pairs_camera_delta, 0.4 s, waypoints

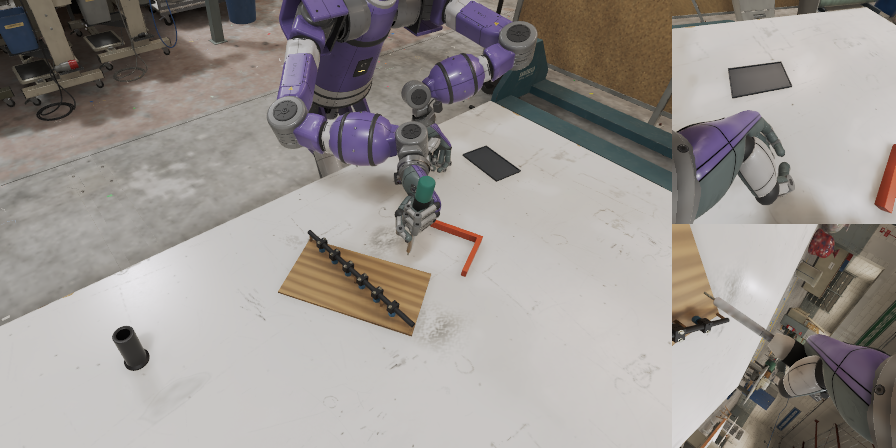R 115 17 874, -64 63 -44, 77 54 -35, 0, tips 35 64 103, 20 38 67, 5 37 67, -10 35 60. L 276 -142 1300, -14 99 7, -79 -6 -61, 4, tips 17 -33 107, 18 -60 108, 6 -43 74, -10 -40 66. Base. Camera 1596, 1 -72 -69

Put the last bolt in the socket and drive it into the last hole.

R: position x=-34 y=+48 z=-34 rotation rx=-9.2 ry=+6.0 rz=+7.3 thumb thumb_x=-1 thumb_y=+1 thumb_z=-1 index index_x=+1 index_y=+8 index_z=-11 middle middle_x=+0 middle_y=+8 middle_z=-6 ring ring_x=-1 ring_y=+10 ring_z=-7 | L: position x=+0 y=+0 z=+0 rotation rx=-0.2 ry=+0.1 rz=-0.1 grip=-1 thumb thumb_x=+0 thumb_y=-1 thumb_z=+0 index index_x=+0 index_y=+1 index_z=+0 middle middle_x=+0 middle_y=+0 middle_z=+0 ring ring_x=+0 ring_y=+0 ring_z=+0 | base forward=+0 left=-1 turn_left=+0.0
